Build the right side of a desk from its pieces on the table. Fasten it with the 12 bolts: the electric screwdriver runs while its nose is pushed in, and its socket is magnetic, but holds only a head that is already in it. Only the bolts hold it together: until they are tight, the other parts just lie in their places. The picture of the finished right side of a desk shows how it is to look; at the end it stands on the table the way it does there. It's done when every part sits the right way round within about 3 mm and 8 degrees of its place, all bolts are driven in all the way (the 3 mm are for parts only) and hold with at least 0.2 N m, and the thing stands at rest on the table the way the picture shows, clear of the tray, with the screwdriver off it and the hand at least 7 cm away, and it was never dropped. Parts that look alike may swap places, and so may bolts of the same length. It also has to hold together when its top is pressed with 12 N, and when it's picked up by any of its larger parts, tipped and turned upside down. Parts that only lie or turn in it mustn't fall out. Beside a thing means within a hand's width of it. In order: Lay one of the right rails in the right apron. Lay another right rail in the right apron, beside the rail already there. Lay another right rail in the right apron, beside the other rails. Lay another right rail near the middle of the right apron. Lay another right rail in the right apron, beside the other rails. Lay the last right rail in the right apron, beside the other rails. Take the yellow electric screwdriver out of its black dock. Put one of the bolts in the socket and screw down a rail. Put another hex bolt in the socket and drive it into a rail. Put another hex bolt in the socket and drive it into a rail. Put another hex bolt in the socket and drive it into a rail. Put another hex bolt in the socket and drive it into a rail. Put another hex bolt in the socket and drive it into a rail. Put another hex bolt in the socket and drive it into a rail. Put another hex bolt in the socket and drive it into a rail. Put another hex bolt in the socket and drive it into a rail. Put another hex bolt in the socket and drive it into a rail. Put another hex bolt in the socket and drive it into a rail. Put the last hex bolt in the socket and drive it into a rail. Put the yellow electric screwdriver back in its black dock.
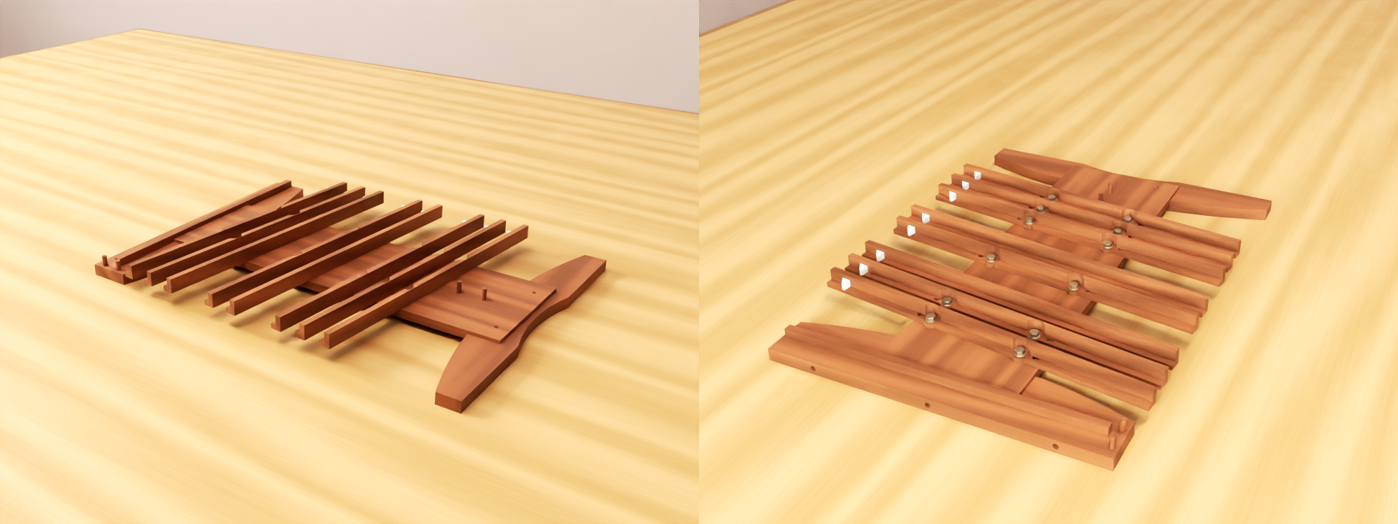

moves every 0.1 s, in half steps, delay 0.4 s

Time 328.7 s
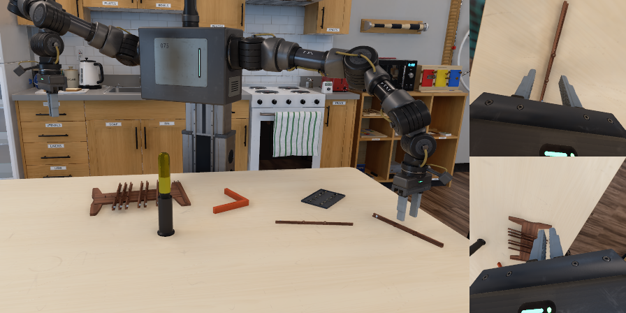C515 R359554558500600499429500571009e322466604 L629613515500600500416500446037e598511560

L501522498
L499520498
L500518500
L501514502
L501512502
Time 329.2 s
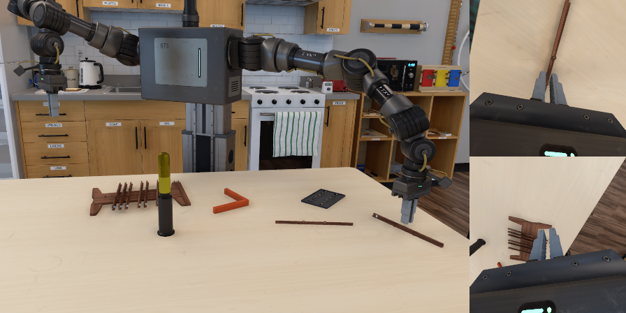C515 R359554558500600499429500571009e322466604 L629618515500600500416500446010e596514557

L500508500
L500504500
hold
hold
hold
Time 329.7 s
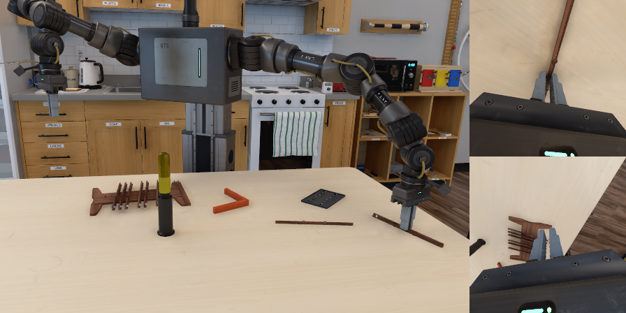C515 R359554558500600499429500571009e322466604 L629622515500600500416500446010e595516556

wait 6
L500500500
L500498500500500500490
hold
hold
hold
L500498500
L500492500
L500482500
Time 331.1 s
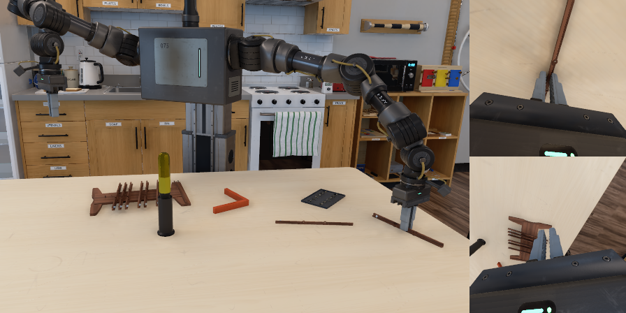C515 R359554558500600499429500571009e322466604 L629622515500600500416500446003e595516556

L498474501
L498472501
L500476500
L499484498
hold
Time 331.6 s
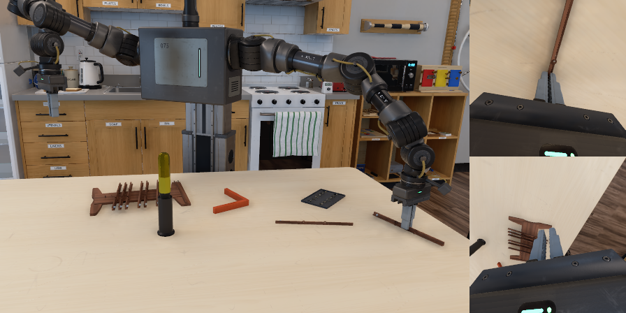C515 R359554558500600499429500571009e322466604 L629619515500600500416500446003e596514557

hold
hold
hold
hold
hold
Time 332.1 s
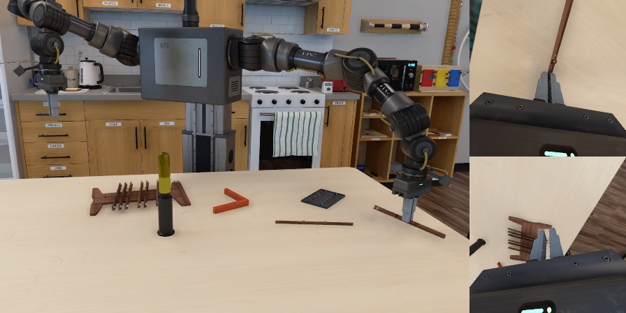C515 R359554558500600499429500571009e322466604 L629615514500600500416500446003e597512558

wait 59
L498494501
L498486501500502500500
L486474495500510500500
L470464488500522500500
L444460478500536500500
L422460472500550500500
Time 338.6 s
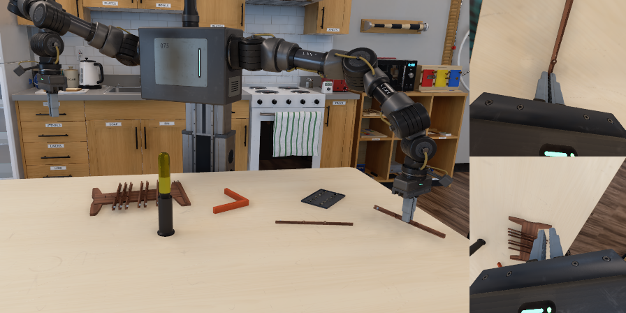C515 R359554558500600499429500571009e322466604 L629614514500600500416500446003e598511559

L407464469502562499500
L401466473502568499500
L401470477500568500500
L402472483501568502500
L397476487501568502500
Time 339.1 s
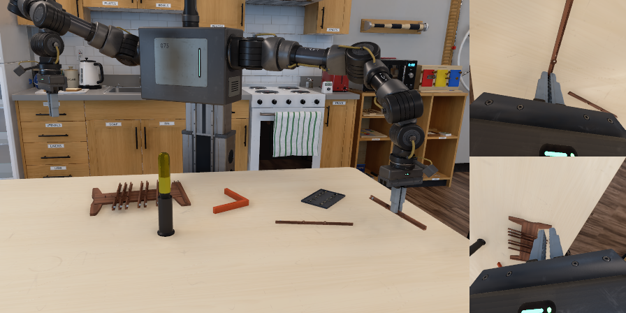C515 R359554558500600499429500571009e322466604 L614605509501600500402501479003e599506561

L394480490500568500500
L393484494500566500500
L392484498501564502500
L394488506502562501500
L396492514501562502500
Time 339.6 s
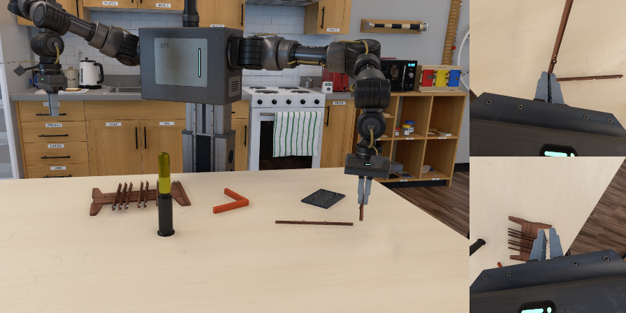C515 R359554558500600499429500571009e322466604 L587598504501600499408501540003e598504559

L396494522501560502500e475488468
Re500500500 L395496526500558500500
L396496528500556500500e466488459
Re501508504 L398498530502556499500
L394494529501556502500e451482451
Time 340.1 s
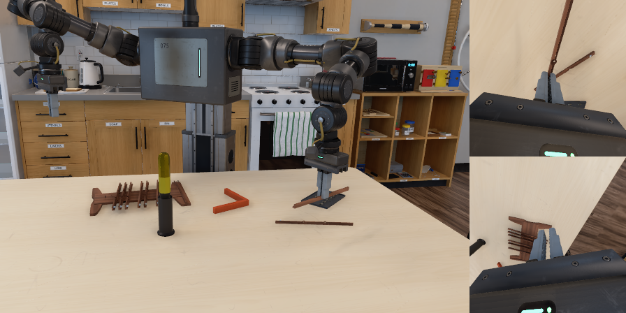C515 R359554558500600500429500571009e322465604 L560595506500600500444501583003e593502551

L396504537502552501500
L394500537501552502500
L400506544500550500500
L401506546500550500500e427500445
L399510548501548502500
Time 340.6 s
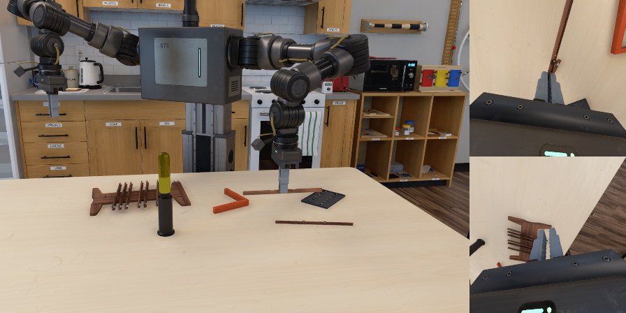C515 R359554558500600499429500571009e322465604 L533594514500600499490501600003e582500539

L400512550502546501500
L402512551500546500500e399508449
Re501504504 L405512553500544500500
L406516557501544502500e386514461
L410518560502542499500
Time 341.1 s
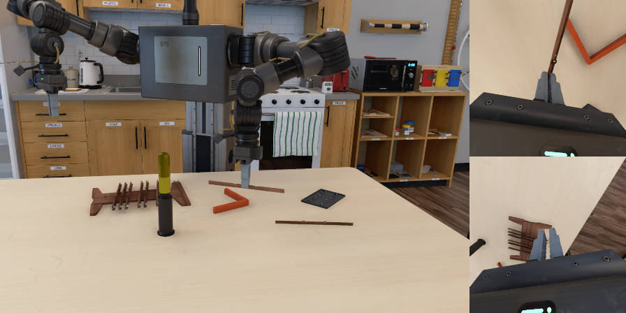C515 R359554558500600499429500571009e322465604 L507597526500600500534500594003e561501525

L412512557500542500500
L410512558500542500500
L409512556501540502500
L407512554501540502500
L407512554500540500500
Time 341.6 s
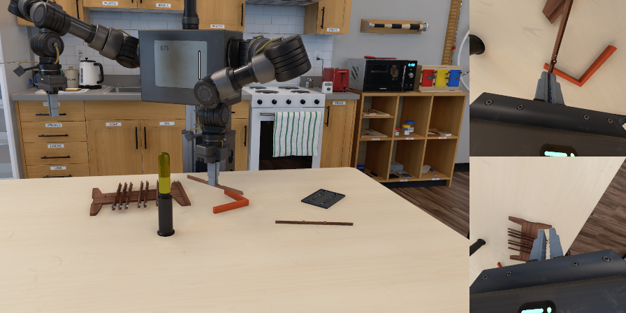C515 R359554558500600499429500571009e322466605 L483601540500600500567500574003e531505515

L408514558500538500500
L409518562500536500500e379518529
L415524562501534502500
L426526555501532502500
L446532544501524502500
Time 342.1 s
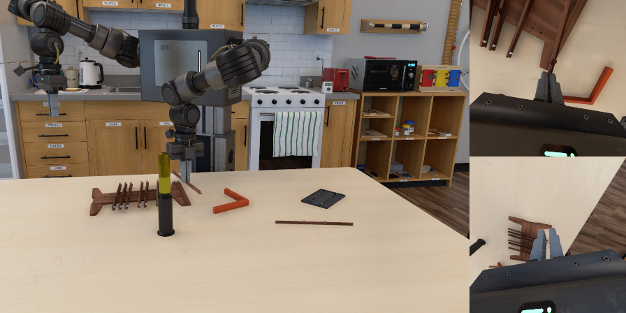C515 R359554558500600499429500571009e322466605 L457605556500600500591500542003e499510516

L464530526500516500500
L483526513500508500500
L495520504
L502512499
hold
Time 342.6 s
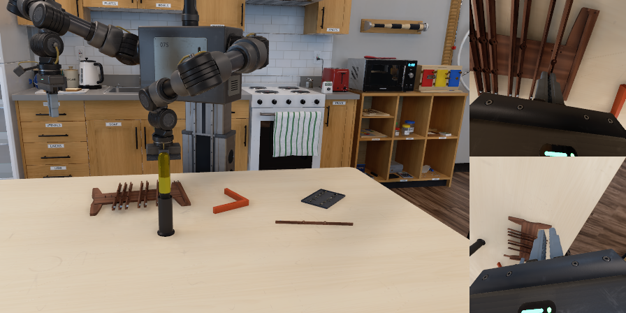C515 R359554558500600499430500571009e322465604 L442611567500600500597500522003e478517524

hold
hold
hold
hold
L500500500
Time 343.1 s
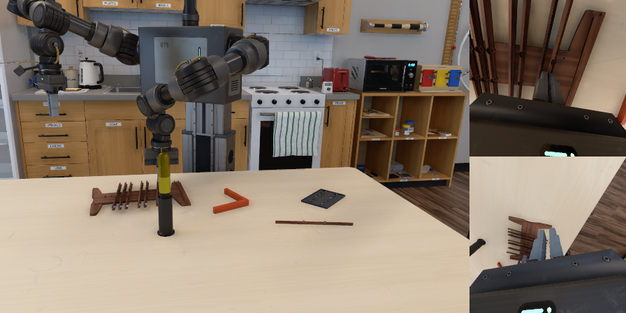C515 R359554558500600499429500571009e322465604 L442614567500600500598500521003e477520525

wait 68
L501504502
L501508502
L501514502
L502518501502502499500
L502518501
L501514502
L500510500
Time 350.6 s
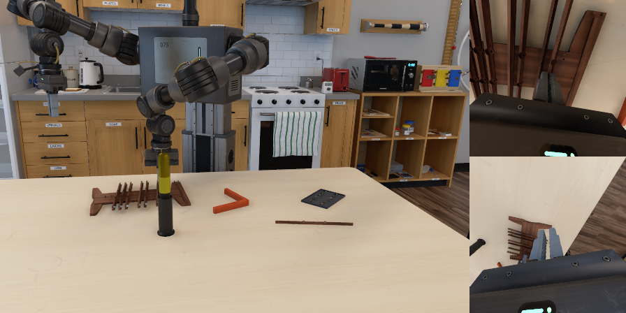C515 R359554558500600499429500571009e322465604 L442616568500600500598500521003e477521525

L500508500
L501508502
L499508502
hold
hold
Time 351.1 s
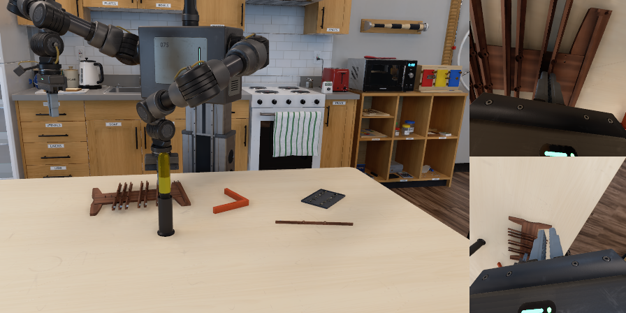C515 R359554558500600499429500571009e322465604 L442619568500600501598500520003e478524526

hold
hold
hold
hold
hold
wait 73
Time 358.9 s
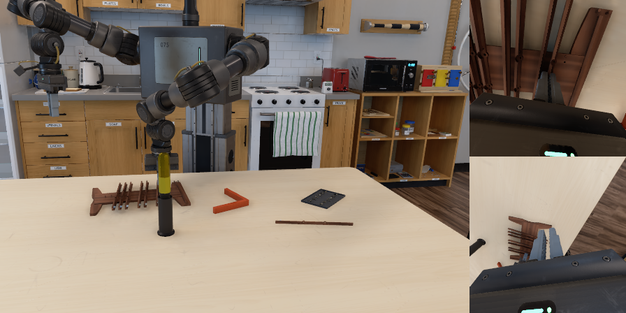C515 R359554558500600499429500571009e322465604 L442619568500600501598499520003e478524526

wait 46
L501504502
L501500502500500500514
L501500502500500500506
hold
hold
L500498500
L500492500
L501482498500498500500
L508472492500494500500
L519466480500488500538
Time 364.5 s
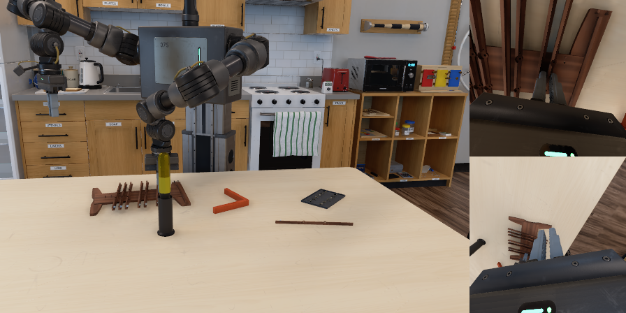C515 R359554558500600499430500571009e322465604 L442619568500600501598500520009e477524526

L535464470500478500500
R502500499 L552468457500468500500
L566472445500460500500
L572476437500456500500
L573480434498454501500
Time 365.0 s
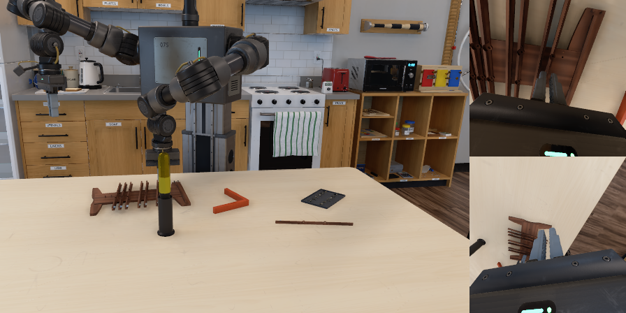C515 R359554558500600499429500571009e322465604 L444613565500600501597500526009e482518523

L571482435498454499500e598470480
L565482443499460498500
L557480449500466500500
L542488466500476500500
L527494478500484500500
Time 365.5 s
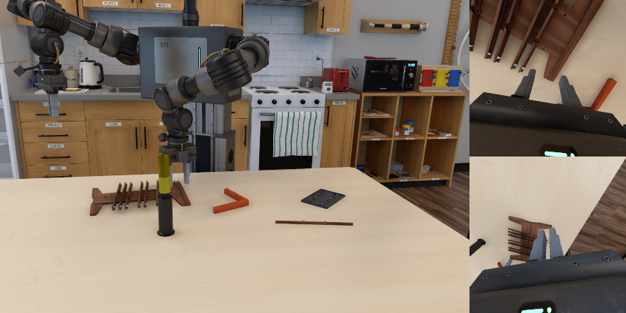C515 R359554558500600499429500571009e322465604 L462606551499600500580501560047e507511515

L512500491
hold
hold
hold
hold
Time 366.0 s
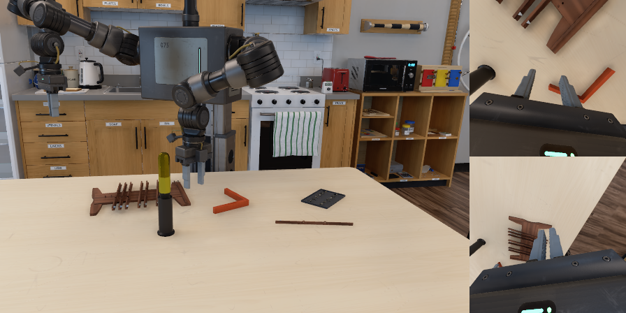C515 R359554558500600499429500571009e322465604 L473603541500600500564500577047e521508515

hold
hold
hold
R502500499 L502498499 B500500504
R508500492500498500500 L509498502500496500500 B498500515
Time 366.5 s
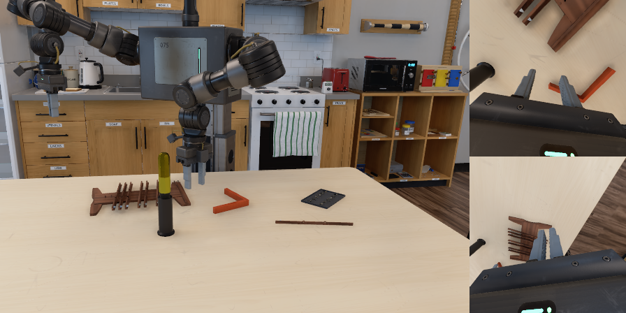C515 R359554558500600499429500571009e322465604 L473603541500600500564500577047e521508515

R520500476500494500500 L526500503500492500500 B496500531
R539498462500488500500 L543502507500490500500 B494500547
R552496455500486500500 L554502508500488500500 B493500560
R553498459501486502500 L553500512500486500500 B491499569
R544500471501490502500 L541500514500488500500 B491499573
R529500484498494501500 L524498512498492501500 B491499573
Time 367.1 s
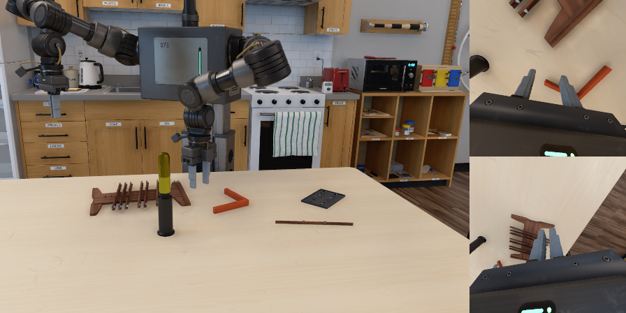C515 R366554550500600499424501565009e330465590 L482603543500600500557500582047e536508521

B492499568
R490500503 L494500500500502500500 B492500559
R474500511500504500500 L481500491502506499500 B494500546
R457500516500508500500 L470500481500508500500 B496500533
R445500519500512500500 L462498473499512498500e460492476 B498500516
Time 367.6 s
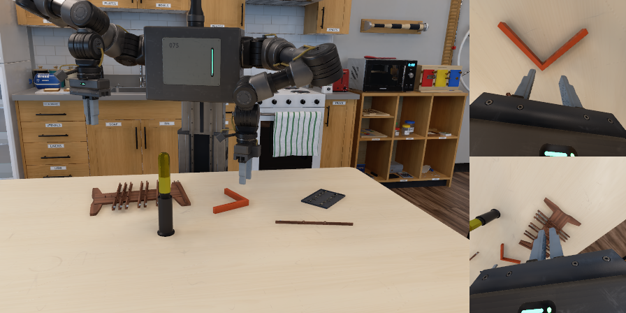C515 R407554528500600499406500535009e359465558 L518603560500600499525501597047e574508552

R437502521501514498500 L457500472499514498500
R442502522499512498500 L458498474500512500500
R459502517500508500500e466502526 L469500484500508500500
R484498509500504500500 L487498491500504500500
R497498505 L499500498
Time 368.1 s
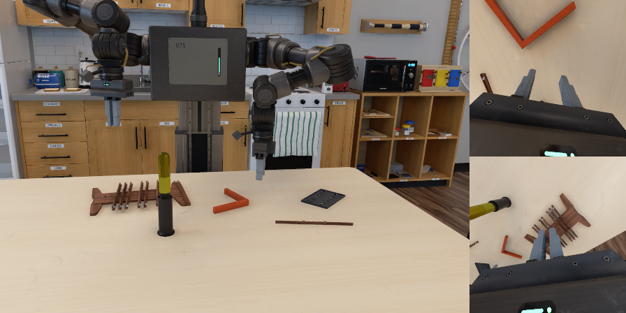C515 R414554528500600499404500529009e359465554 L523603566500600500520500598047e576508561

hold
hold
hold
R498500501500502500500
hold
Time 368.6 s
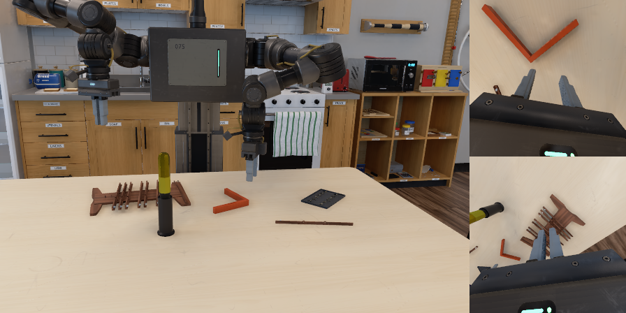C515 R407554531501600499406501534009e354466558 L518603563500600500525500597047e572508559

R502500499500498500500
R502500499500498500500
hold
hold
hold
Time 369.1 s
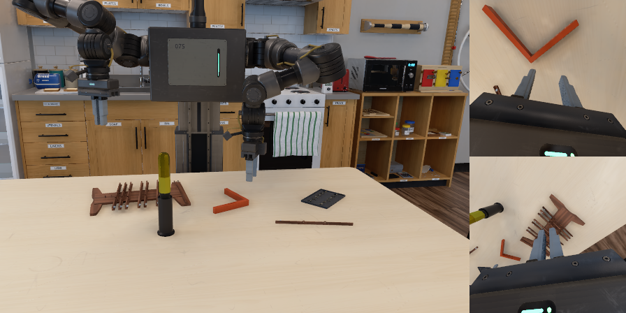C515 R406554531500600499406501535009e354466558 L518603563500600500525500597047e572508559

hold
hold
hold
hold
hold
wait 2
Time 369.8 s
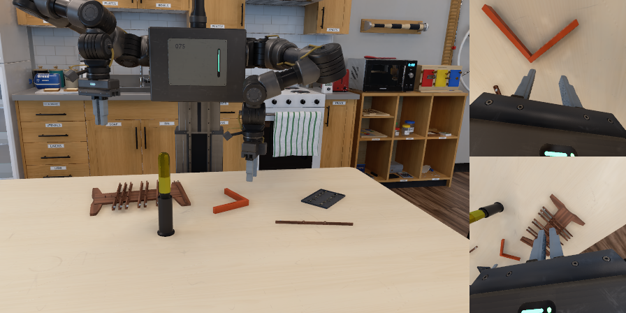C515 R407554531501600499406501534009e354466557 L518603563500600500525500597047e572508559

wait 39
L505500495
L511502487500498500500
L524506473500494500500
L540508458500492500500
L551510443500490500500
L553512430500486500500
L557512420500486500500
R498500501 L562512417500486500500
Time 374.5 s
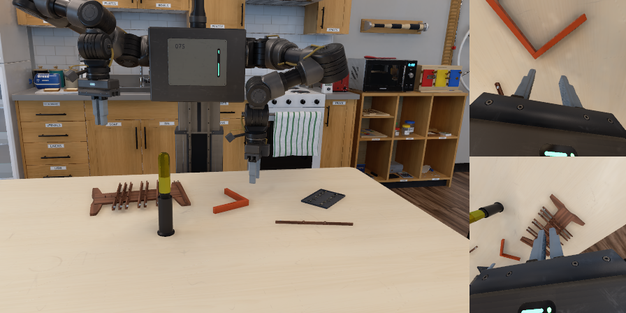C515 R406554531501600499406501534009e354466558 L524604556500600500521500598047e576508561

L567512418498486501500
L563512419498484501500
L558512424500486500500
L550516431499488498500
L539522446498490499500
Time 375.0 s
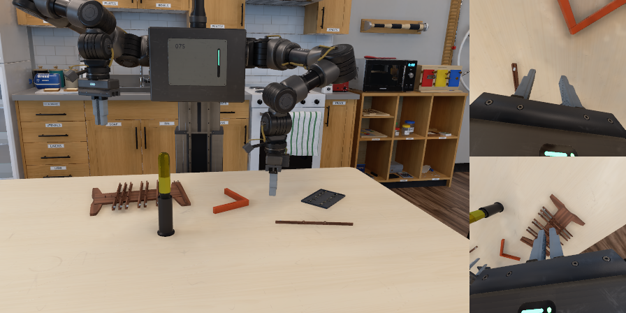C515 R406554531501600499406501534009e354466558 L538607537500600500510500600047e583509565

L527524464
L518522483498496501500
L507516494
hold
L498502501
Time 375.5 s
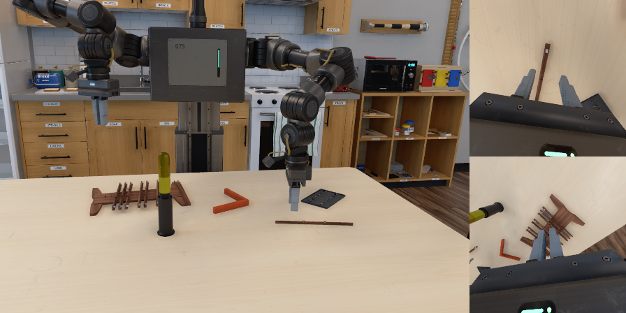C515 R406554531501600499406501534009e354466558 L550612522500600500500500600047e581512564

hold
hold
hold
hold
hold
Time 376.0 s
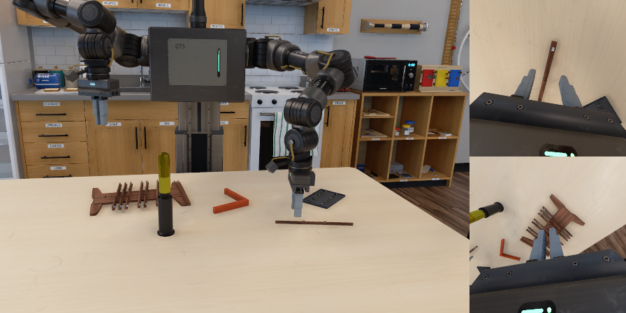C515 R406554531500600499406501534009e354466558 L550614521500600500499500600047e580513564

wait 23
L500500500502500499474
L500502500
L498506499
L498514501
L500520500
L502522501
L500522500
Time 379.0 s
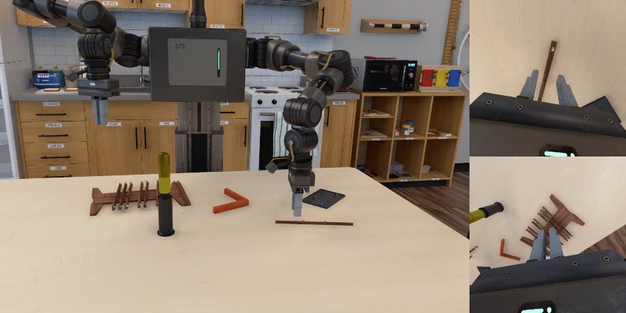C515 R406554531500600499406501534009e354466558 L550615521500600500499500600021e579514564

L500520500
L499518498
L500514500
L498512501
L500508500
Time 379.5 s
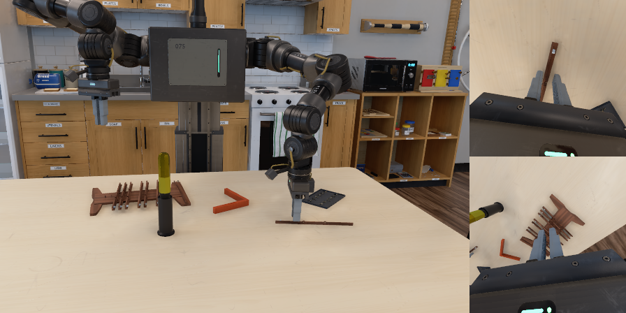C515 R406554531500600499406501534009e354466558 L550620521500600501499499600021e578517563

hold
L500502500
hold
hold
hold
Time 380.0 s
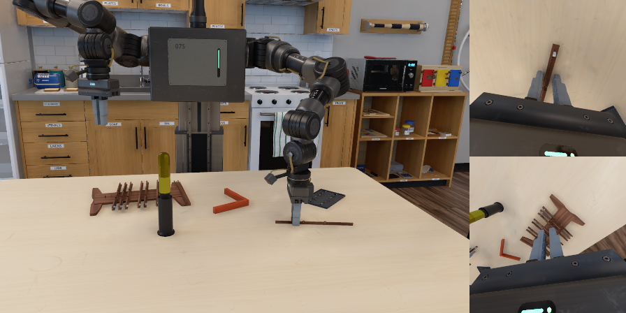C515 R406554531501600499406501534009e354466558 L550623521500600500499500600020e577519563

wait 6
L500500500500500500480
hold
hold
hold
hold
hold
L500498500
L500492500
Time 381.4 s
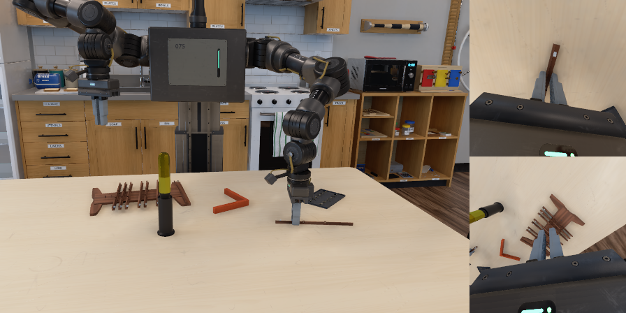C515 R406554531500600499406501534009e354466558 L550623521500600500499500600010e577519563

L500484500
L500474500
L500472500
L499476498
L499484498
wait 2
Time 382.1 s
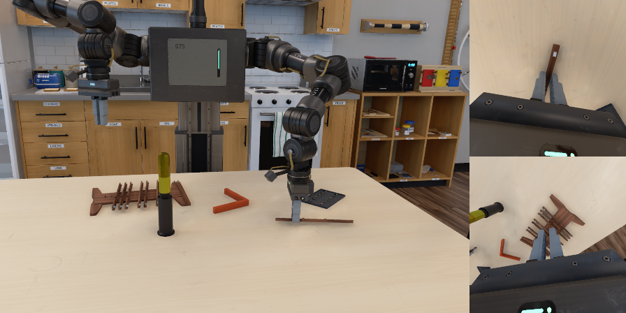C515 R406554531500600499406501534009e354466558 L550619521500600500499500600010e579516563

hold
hold
hold
hold
hold
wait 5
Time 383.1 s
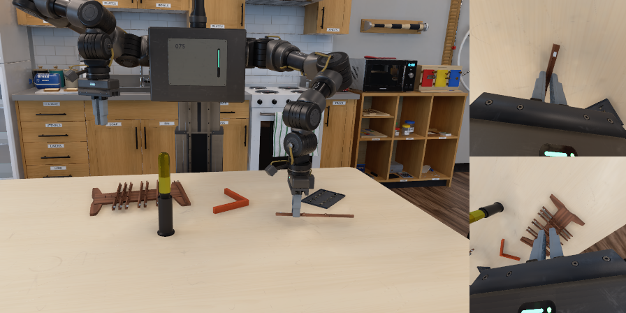C515 R406554531500600499406501534009e354466558 L550616520500600500499500600010e579515563

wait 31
R504500499 L500498500
R512500492497500497500 L500492500e497488497
R527502484496502493538 L496482501
R547508475493502489500 L486472504503494503500
R568514469489502484500 L475468507506488509500
R591514469488504478500 L456460506510482514500
R605514476485504477500 L436458509512476520500
R611512489485506475500 L419458516516470522500
R611512503484506473500e532524479 L414462519519466524500
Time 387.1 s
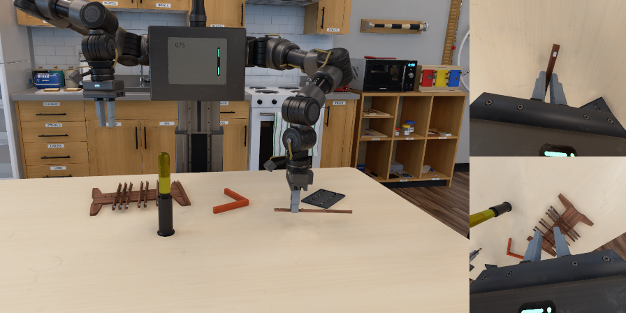C515 R418556525510599493407512536045e357468554 L546610521496600503494497600010e579511563

R611514520484504473500 L414462519521466525500
R610514532484504473500 L414460517523466525500
R604510546487504475500 L414458513525466524500
R592508558487504476500e548520479 L414456511527466522500
R581508569487504476500 L412454513529468521500
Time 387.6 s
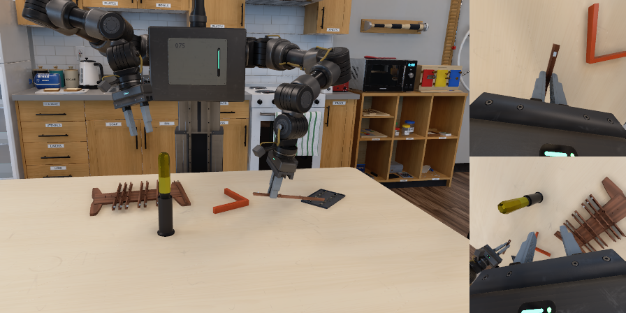C515 R443559524528594481413533537047e366475548 L528601525476596513471481594010e577511562

R572508574490502478500 L415454515529470521500
R567508571491502482500 L413454515531470521500
R560512560492502486500 L412458513532470520500
R551520542495500489500e571514487 L412460512534472520500
R539526522498500494500 L416462510534474518500
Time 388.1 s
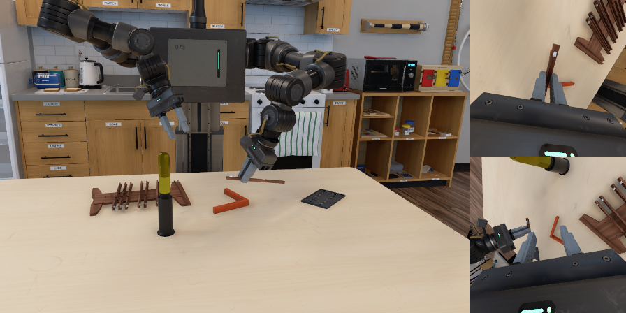C515 R467562540546584470424554535047e380481542 L505589528453585524452453574010e573514560

R527526501 L428466509529478515500
R518526491499500498500 L441474510524484512500
R511520489 L458480507517488510500
R506512492 L474486503510492506500
L488492501505496503500
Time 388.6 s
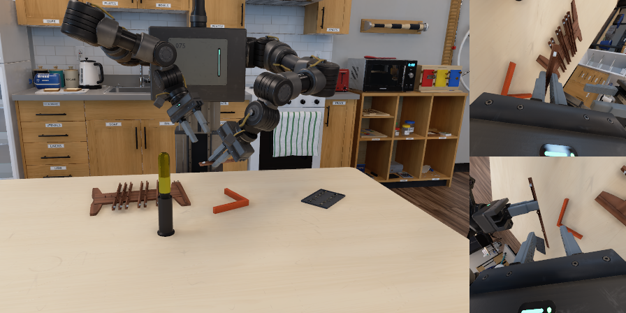C515 R479567549552579467428561534047e396485539 L484579531434568532447428544010e567521558

R500502500
hold
R500500500
hold
hold
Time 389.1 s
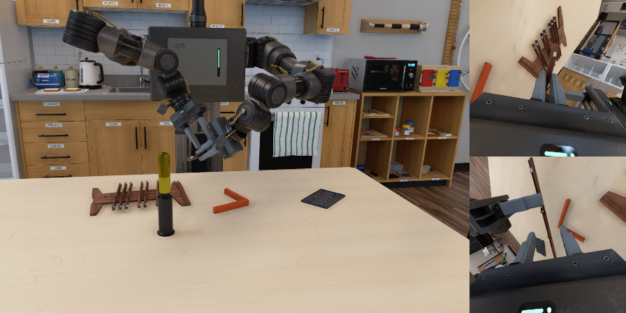C515 R480570547552578467429562533047e396489538 L477576532429562534448421534010e565524558

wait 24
R500500500500500500463
R502502499
R503506497
R507510496
R507512494499502502500
R509514494
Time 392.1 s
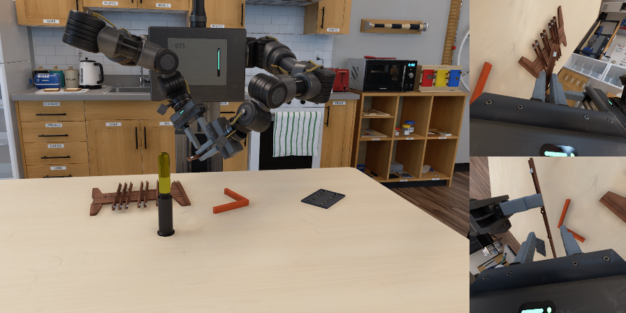C515 R481570547552578467429562533037e396490538 L478576532429562534448422534010e565524558

R509514494
R509516494
R509516494
R507514496
R508510498
